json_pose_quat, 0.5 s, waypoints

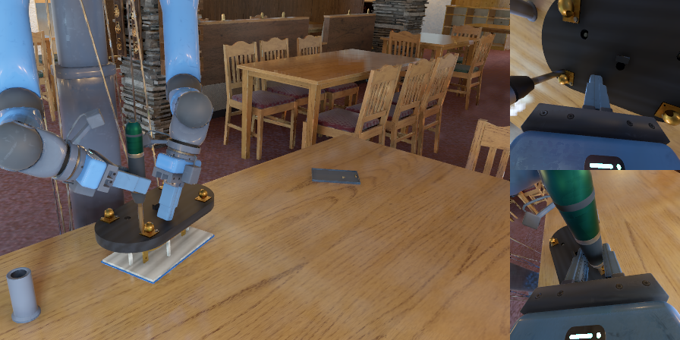R 525 -108 214, -4 87 -49, 100 5 1, 30. L 496 -41 116, 7 -36 -93, -41 84 -35, 0. Base. Camera 1291 -403 573, -74 55 -38, 58 81 3
{"right": {"position": [0.525, -0.108, 0.214], "rotation": [0.364, -0.594, -0.625, -0.351], "gripper": 0.030}, "left": {"position": [0.496, -0.041, 0.116], "rotation": [0.004, 0.211, -0.960, 0.184], "gripper": 0.000}, "base": [0.000, 0.000, 0.000]}

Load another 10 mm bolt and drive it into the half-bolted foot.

{"right": {"position": [0.524, -0.107, 0.204], "rotation": [0.366, -0.593, -0.630, -0.343], "gripper": 0.000}, "left": {"position": [0.495, -0.040, 0.096], "rotation": [0.017, 0.219, -0.960, 0.175]}, "base": [0.000, 0.000, 0.001]}
